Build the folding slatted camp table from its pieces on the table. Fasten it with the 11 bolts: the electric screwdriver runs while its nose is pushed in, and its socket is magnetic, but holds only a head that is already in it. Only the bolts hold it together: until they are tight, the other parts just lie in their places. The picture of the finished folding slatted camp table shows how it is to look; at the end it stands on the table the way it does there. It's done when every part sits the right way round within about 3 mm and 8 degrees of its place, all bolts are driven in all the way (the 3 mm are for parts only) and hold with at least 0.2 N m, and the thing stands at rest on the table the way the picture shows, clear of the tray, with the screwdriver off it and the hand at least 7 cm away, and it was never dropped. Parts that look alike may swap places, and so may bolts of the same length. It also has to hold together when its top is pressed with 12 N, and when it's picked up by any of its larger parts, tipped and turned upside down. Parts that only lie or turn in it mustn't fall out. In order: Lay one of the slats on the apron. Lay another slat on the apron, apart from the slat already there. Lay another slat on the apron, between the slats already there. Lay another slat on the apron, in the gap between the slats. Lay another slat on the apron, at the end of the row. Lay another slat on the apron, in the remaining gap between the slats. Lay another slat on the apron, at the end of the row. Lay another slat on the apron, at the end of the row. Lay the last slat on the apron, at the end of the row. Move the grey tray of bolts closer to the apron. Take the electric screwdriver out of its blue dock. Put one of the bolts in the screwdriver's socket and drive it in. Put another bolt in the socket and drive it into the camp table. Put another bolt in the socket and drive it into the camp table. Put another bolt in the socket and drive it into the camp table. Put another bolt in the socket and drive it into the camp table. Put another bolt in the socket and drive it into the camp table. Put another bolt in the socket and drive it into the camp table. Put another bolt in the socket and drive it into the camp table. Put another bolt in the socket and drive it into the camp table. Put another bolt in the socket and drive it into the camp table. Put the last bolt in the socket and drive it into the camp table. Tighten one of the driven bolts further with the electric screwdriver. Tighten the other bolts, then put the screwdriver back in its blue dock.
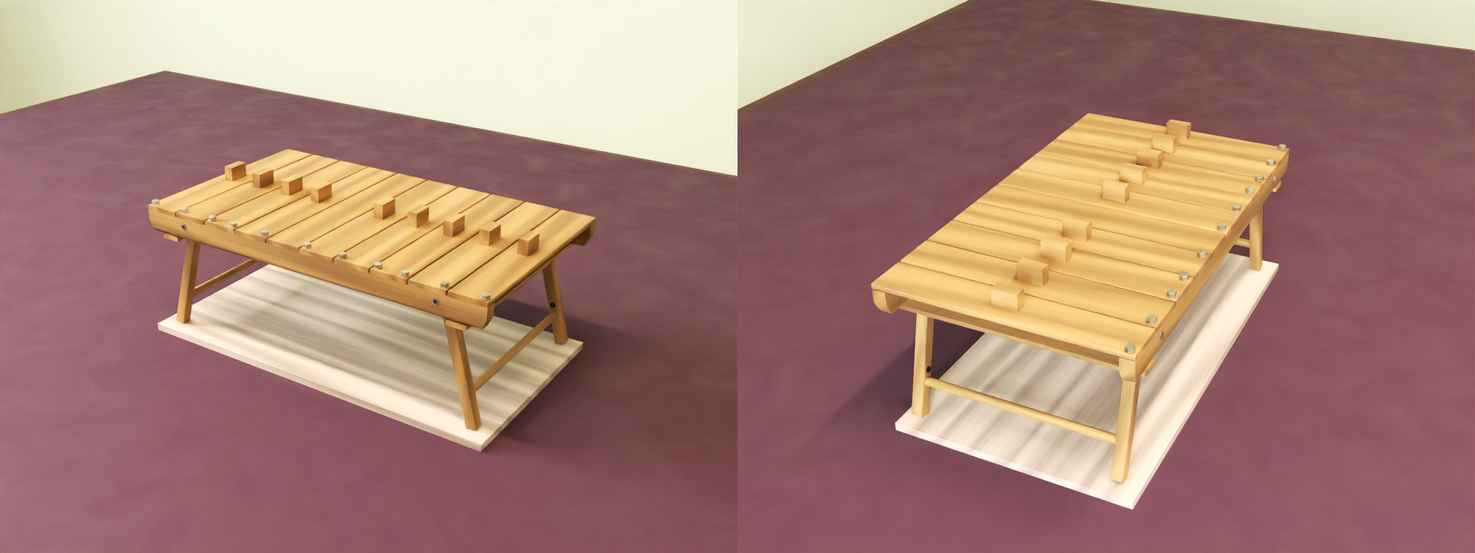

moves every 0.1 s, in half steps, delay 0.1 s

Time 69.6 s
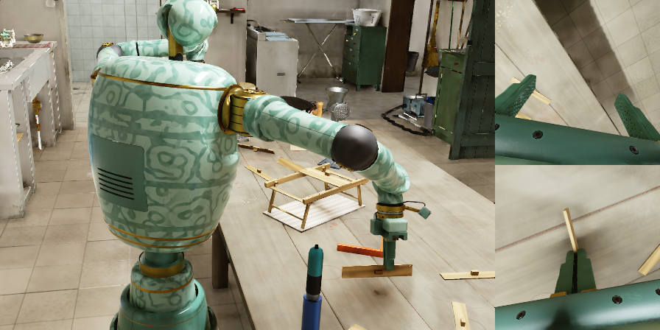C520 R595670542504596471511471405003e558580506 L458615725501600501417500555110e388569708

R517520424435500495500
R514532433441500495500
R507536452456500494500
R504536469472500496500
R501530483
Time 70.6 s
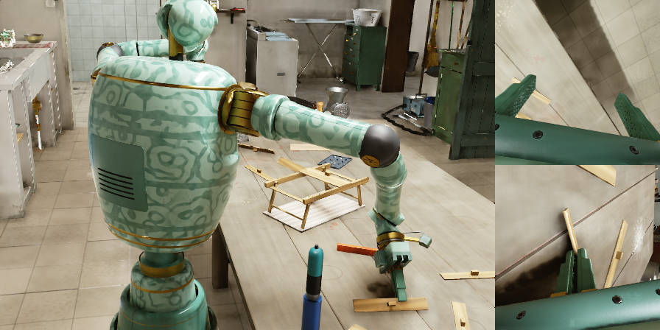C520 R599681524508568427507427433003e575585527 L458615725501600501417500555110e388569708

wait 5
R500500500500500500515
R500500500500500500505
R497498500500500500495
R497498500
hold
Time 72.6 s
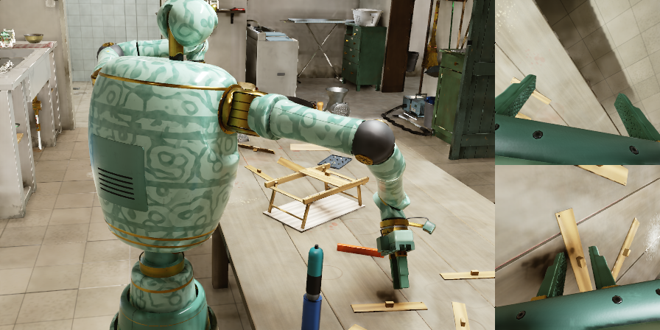C520 R600673529505586450509450414032e562578510 L458615725501600501417500555110e388569708

R512468481565500505500
R513474482558500503503
R512480486545500501500
R507488490528500501500
R503494494
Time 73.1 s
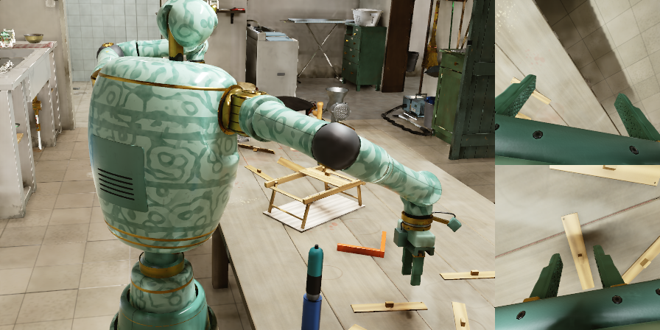C520 R603667525501600495510495401044e546578498 L458615725501600501417500555110e388569708

hold
hold
hold
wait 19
R497502500501500499496
R489508500
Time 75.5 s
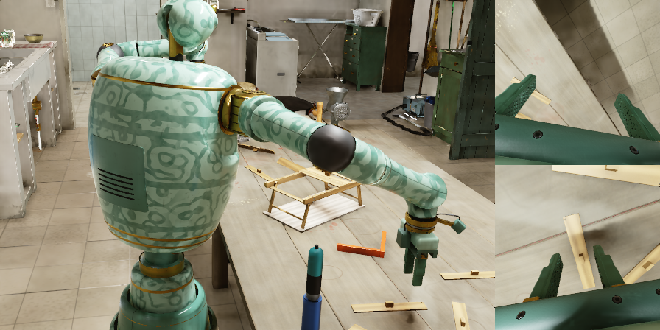C520 R603666525501600500510500401044e544578497 L458615725501600501417500555110e388569708

R479518498501500501488e489510494
R469530496
R462544497500500500494
R458554499
R463556499500498500500e490522495
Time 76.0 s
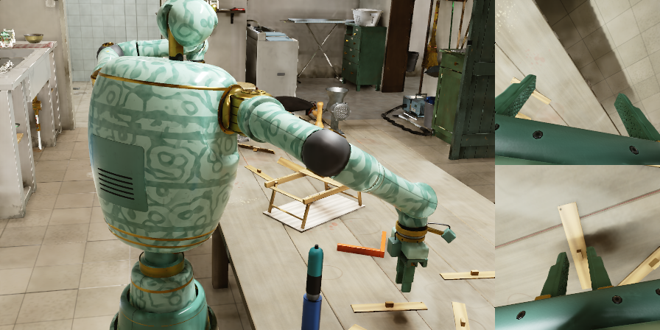C520 R597673524501600501510501401026e542580495 L458615725501600501417500555110e388569708

R476548498
R486536500
R494522500
R497510500
hold
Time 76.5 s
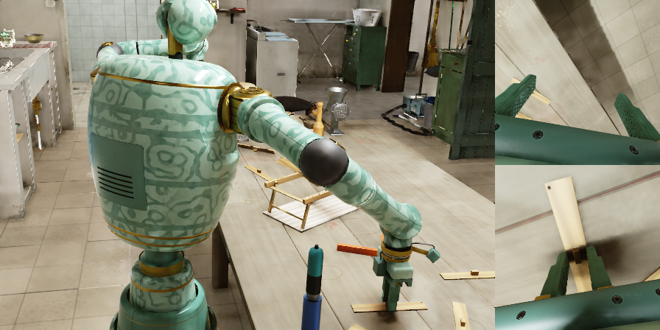C520 R591684524501600501511501401026e541585495 L458615725501600501417500555110e388569708

R500500500
hold
hold
hold
hold
R499500499500500500474
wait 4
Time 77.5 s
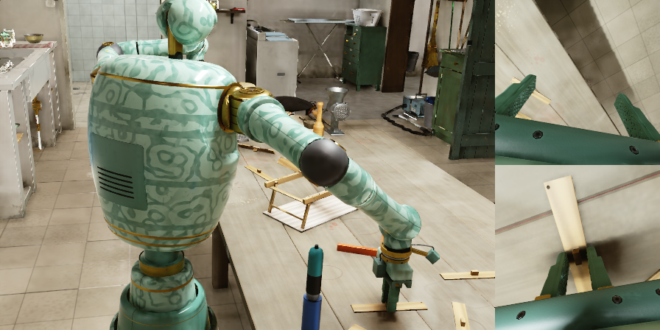C520 R591685524501600501511501401026e541585495 L458615725501600501417500555110e388569708

hold
R500500500
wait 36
R500498500
R498486504
R497470508500498500500
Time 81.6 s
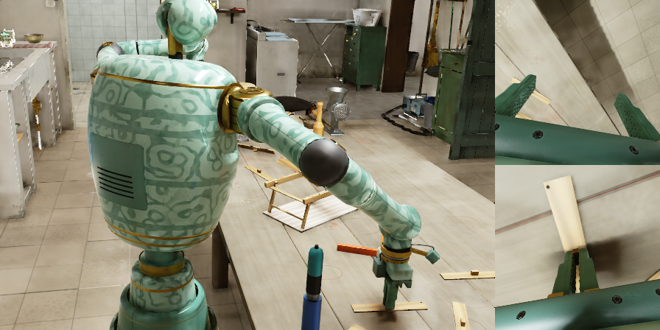C520 R591684524501600501511501401007e541584495 L458615725501600501417500555110e388569708

R491446520500486500500e485474492
R485428533500474500500
R477424552500458500500
R471430566501442501500e501462501
R468442577500434503500
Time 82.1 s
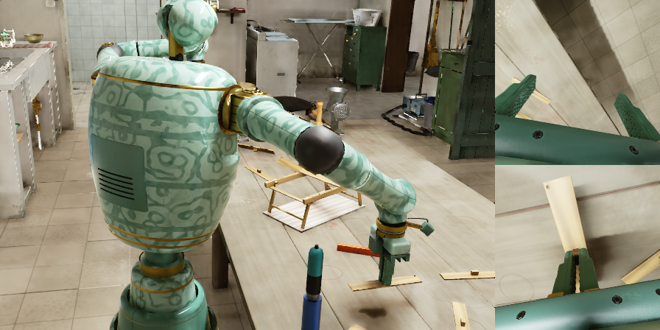C520 R588670531502600501530500404007e538577494 L458615725501600501417500555110e388569708

R470448588501428501500
R473456597501428501500e539486521
R473462602501426501500
R473468602500428500500
R473474600500432500500
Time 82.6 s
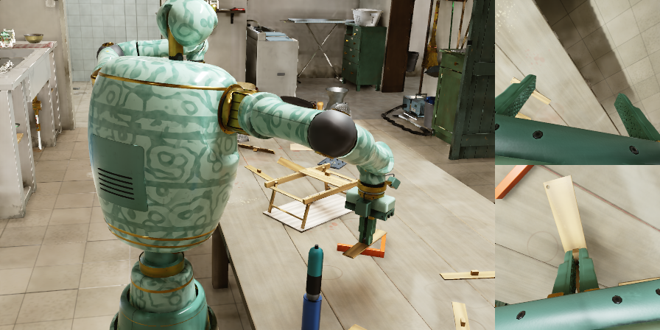C520 R580656555500600501582501443007e546571498 L458615725501600501417500555110e388569708

R470474602501432501500e569518548
R468476604501434501500
R468480601500438500500
R466484598500440500500
R468484601500442500500
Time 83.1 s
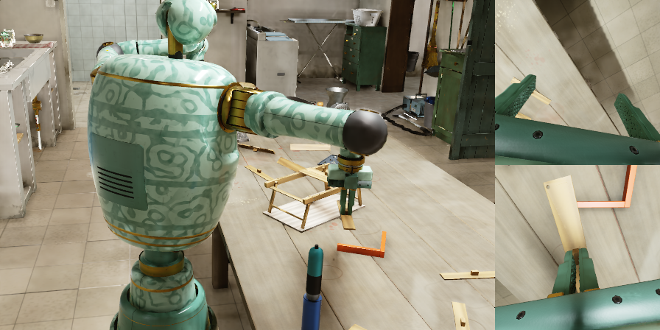C520 R571650582499600501600501501007e565574513 L458615725501600501417500555110e388569708

R468486601501446501500
R467486599501450501500
R463486595500454500500
R456488593500460500500
R450490593501466499500
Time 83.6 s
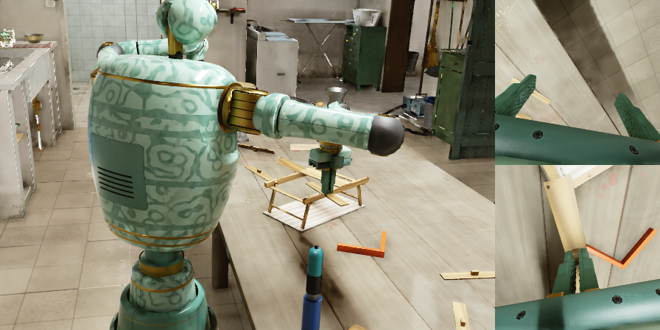C520 R561646609499600500587501549007e580583539 L458615725501600501417500555110e388569708

R450490593503474500500
R452492595501484501500
R447496596500492500500
R446500592
R446502586
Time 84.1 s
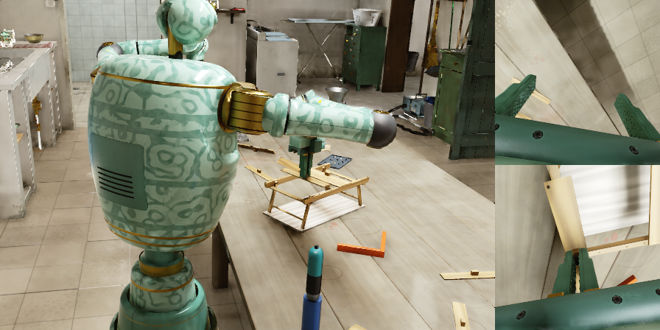C520 R547644634499600499575502566007e584588571 L458615725501600501417500555110e388569708

R454502576
R467500558
R480498535
R492498515
hold
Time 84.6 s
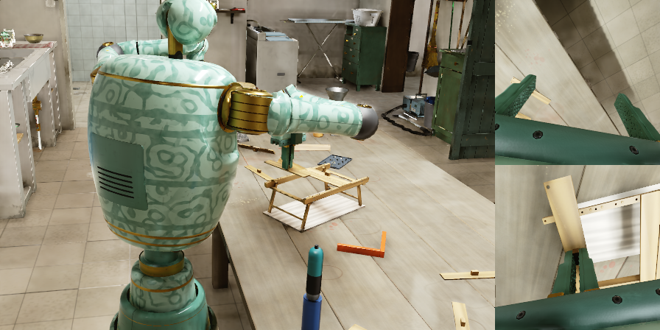C520 R536644652499600499575501566007e579590593 L458615725501600501417500555110e388569708

hold
hold
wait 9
R500500497
R506506489
R515514478
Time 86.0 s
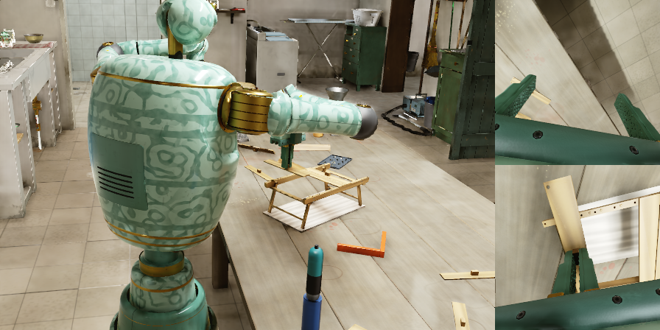C520 R536644652499600500575501566007e579590593 L458615725501600501417500555110e388569708

R521526467
R522534463
R521538470
R515534481
R507524488
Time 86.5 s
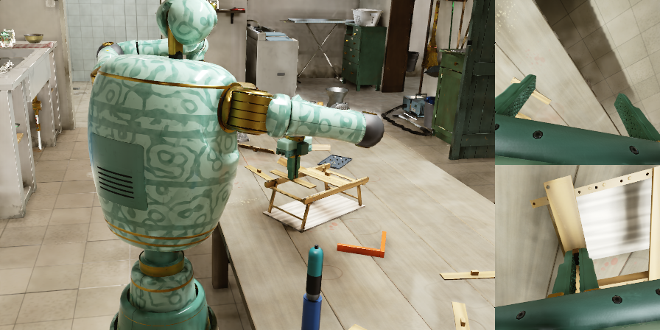C520 R542653644499600500575501566007e581594583 L458615725501600501417500555110e388569708

R502512493
R500504497
hold
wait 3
R499500499
R500502497
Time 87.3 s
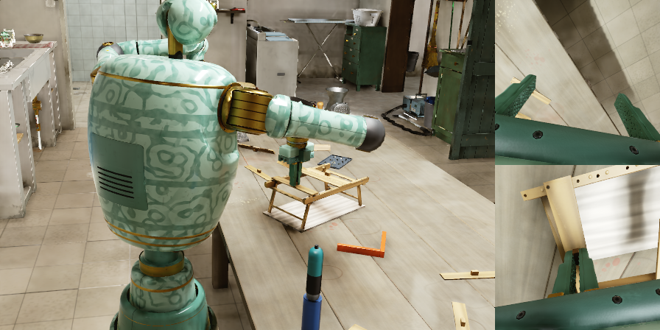C520 R543656643499600500575501566007e581595582 L458615725501600501417500555110e388569708

R502506496
R500508497
R499506499
hold
hold
hold
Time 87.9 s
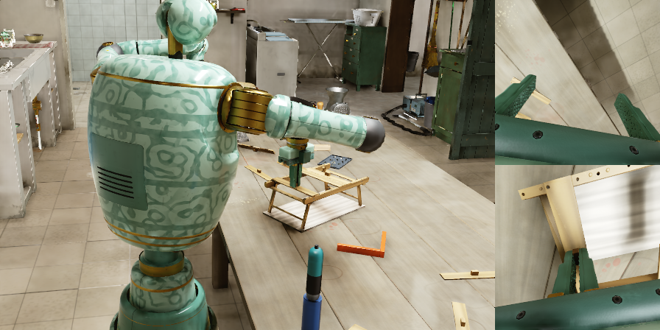C520 R543656643499600500575500566007e581595582 L458615725501600501417500555110e388569708

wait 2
R500504500
R501502501
R499502501
R497502500
hold
R497502497
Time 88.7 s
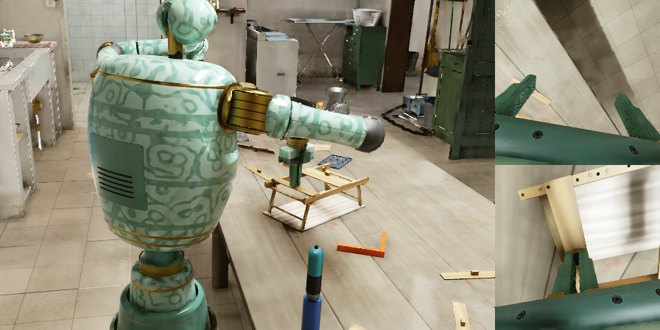C520 R543657643499600500575501566007e581595582 L458615725501600501417500555110e388569708

R500500494
hold
R503500497501500501500
R503500500
R500502500
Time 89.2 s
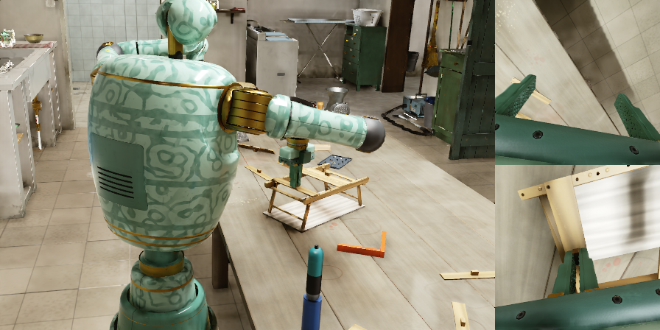C520 R543657643499600500575501566007e581595581 L458615725501600501417500555110e388569708

hold
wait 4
R499502499501500501517
hold
hold
hold
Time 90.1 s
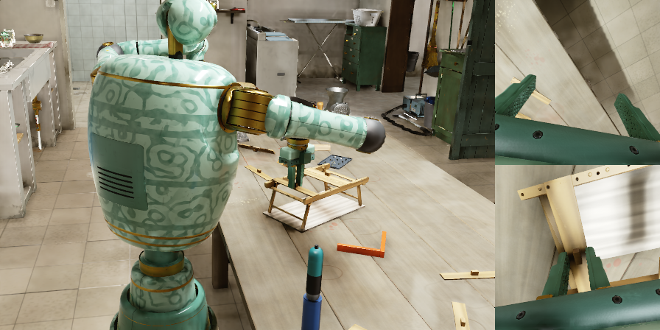C520 R543657643498600500575501566024e581595581 L458615725501600501417500555110e388569708

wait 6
R499496501
R496488504
R493476507500500500505
R487464515
R479456525500500500514
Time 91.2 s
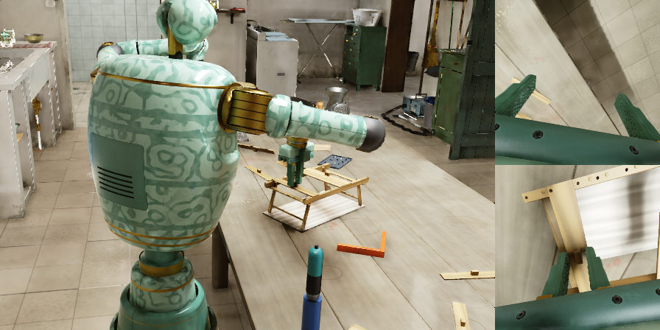C520 R542654644498600500575501566024e581594582 L458615725501600501417500555110e388569708

R473458533
R473464533499500499506
R479476525
R487486515
hold
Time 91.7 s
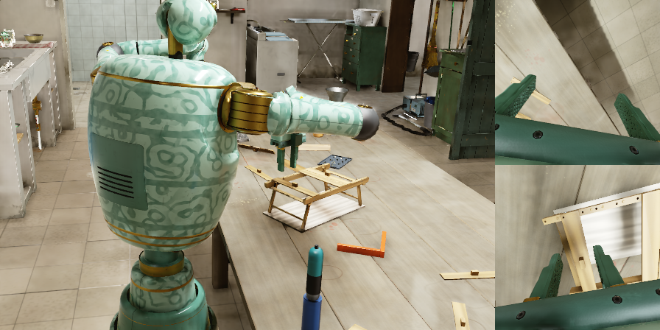C520 R536645651499600500575501566044e579590592 L458615725501600501417500555110e388569708

hold
hold
hold
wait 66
R506498492
R513498479
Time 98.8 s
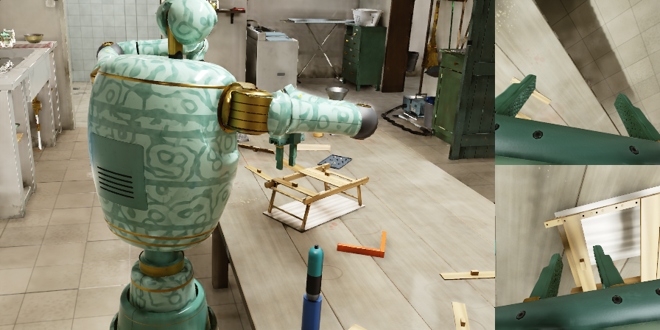C520 R535644652499600500575501566044e579590593 L458615725501600501417500555110e388569708

R528498457
R539498436
R548500422500504500500
R551502420500508500500
R555504415500510500500
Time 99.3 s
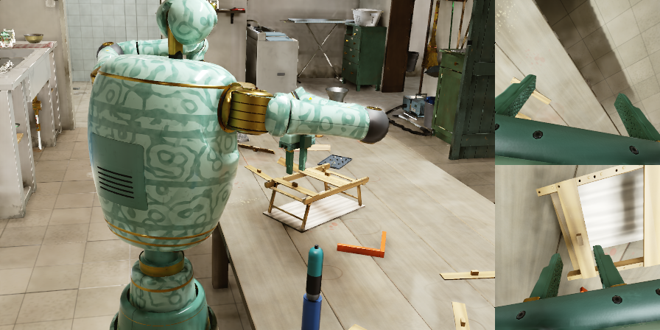C520 R544644639499600500576501565044e583588578 L458615725501600501417500555110e388569708

R558504413500512500500
R561502410499514501500
R561498413499516501500
R561498416499516499500
R559498414499516499500
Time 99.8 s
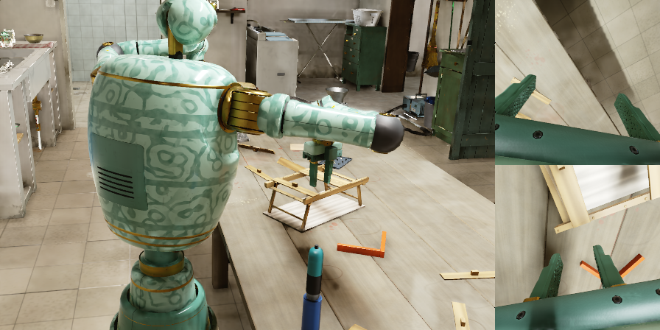C520 R562645614498600501584501554044e581583541 L458615725501600501417500555110e388569708

R558500413499516499500
R554502414500516500500
R557504414500518500500
R559504414499520499500
R558508416499520499500
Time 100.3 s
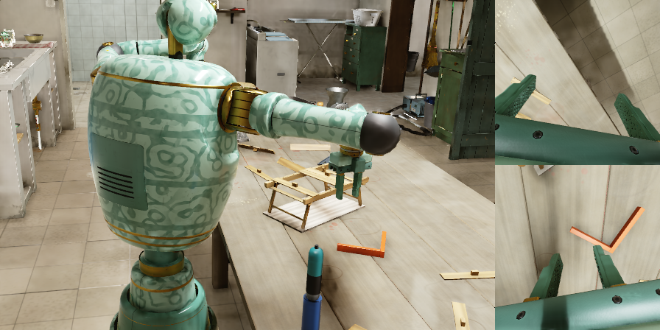C520 R576645594499600502591501542044e572577522 L458615725501600501417500555110e388569708

R557512417500518500500
R557512417500520500500e462486459
R557508417500520500500
R558506418499520499500
R561508419499522499500
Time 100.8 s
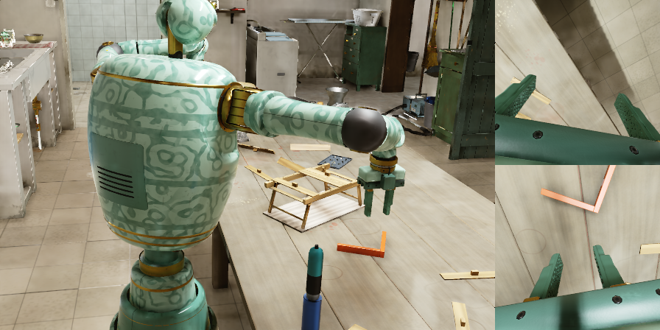C520 R592648572499600502597501525044e561572509 L458615725501600501417500555110e388569708

R559512420500522500500e484498485
R558516413500522500500
R557518411499520499500
R555518413499522499500
R555516418499522499500e503512503
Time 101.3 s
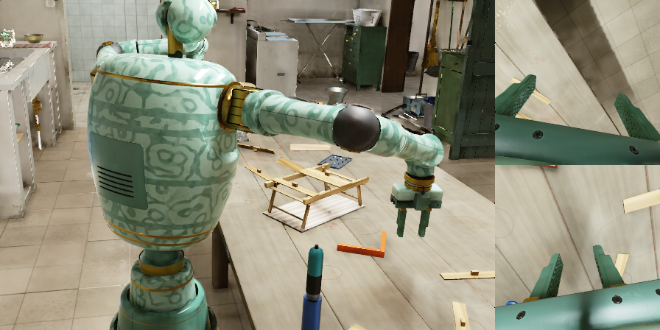C520 R609652549499600502600501505044e557570506 L458615725501600501417500555110e388568708

R558518418499522499500
R556522420500524500500
R551526422500524500500
R543536429499520499500
R539544439499516499500
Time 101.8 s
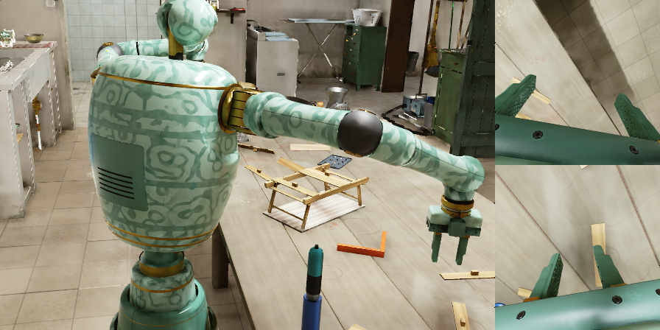C520 R624658528499600502599502483044e561574509 L458615725501600501417500555110e388569708

R530540456499512499500
R518528475
R506514489499502499500
hold
R500500500
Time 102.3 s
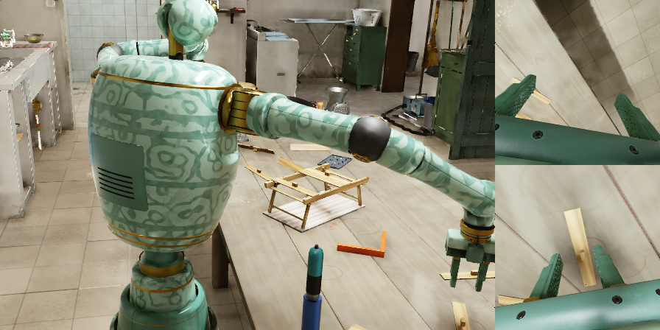C520 R631666517499600502597501474044e567578515 L458615725501600501417500555110e388569708

hold
hold
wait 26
R499500499500500500495
R496506490
R495518480500500500489
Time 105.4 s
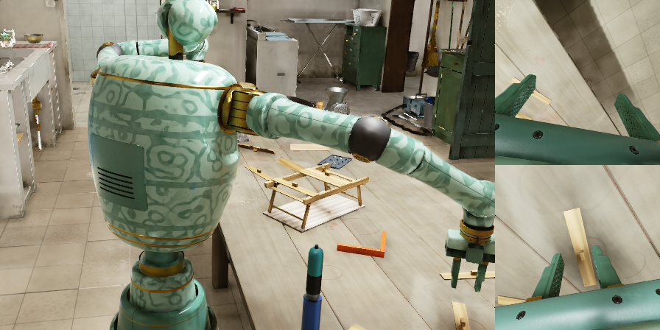C520 R631667517499600501597501474039e567578515 L458615725501600501417500555110e388569708

R493538469
R491554464501498499497
R493558469
R496554479
R499538487
